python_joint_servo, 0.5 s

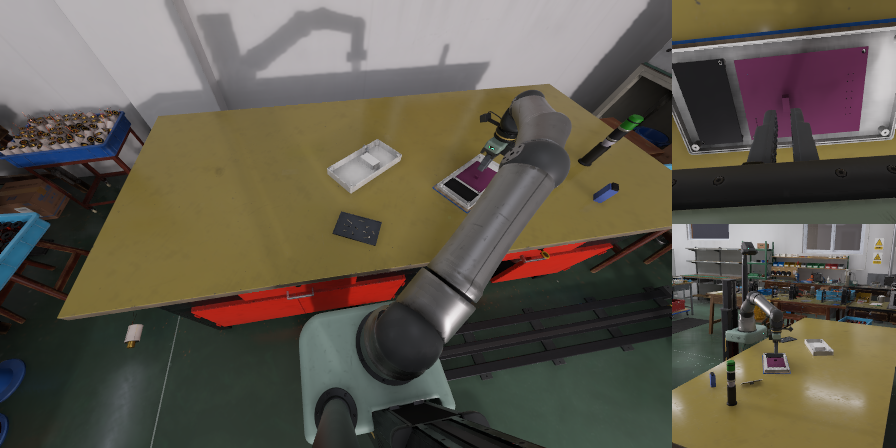R joints 54 60 24 47 -21 76 -65, 538 -495 81, 0 0 -100, 47 -88 0, 13. Torso joints 406. Base. Camera 2 138 645, 55 -9 -83, -16 -99 0
arm.servo_j([0.944, 1.053, 0.423, 0.814, -0.374, 1.328, -1.126])
arm.gripper.move(0.013)
torso.move(0.406)
base.move(0.000, 0.000, 0.000)

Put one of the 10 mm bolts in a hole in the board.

arm.servo_j([0.951, 0.797, 0.404, 1.284, -0.318, 1.116, -0.853])
